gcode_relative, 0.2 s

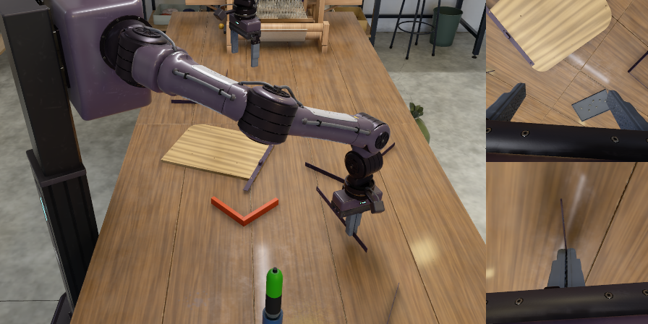R 470 -495 798, 0 2 -100, -99 17 0, 1. L 503 83 1041, 0 1 -100, 2 100 1, 110. Base. Camera -245 -1170 1655, 42 71 -57, 86 -51 0

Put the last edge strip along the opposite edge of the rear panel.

T1 G91 G1 X-0.2 Y34.0 Z18.3 A5.6 B-3.5 C7.4 S0.0
T2 G91 G1 X-8.7 Y-12.3 Z-5.1 A-0.7 B-0.5 C-7.1 S96.0
